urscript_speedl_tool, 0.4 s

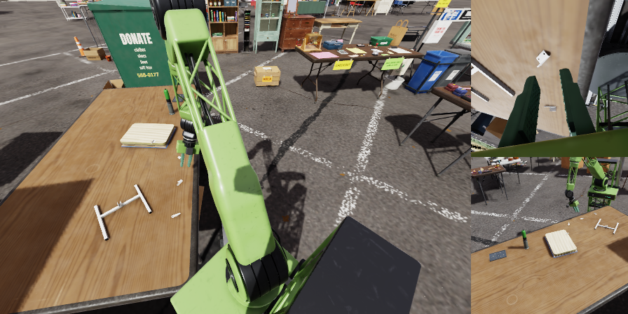R -270 707 638, -26 90 -35, 89 36 28, 26. Base. Camera 790, 0 71 71, 100 0 0

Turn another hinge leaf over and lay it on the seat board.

speedl(in_tool([-0.010, -0.116, 0.062, 0.64, -0.12, 1.20]), a=5)
rq_move(191)
set_base([0.000, 0.000, 0.000])
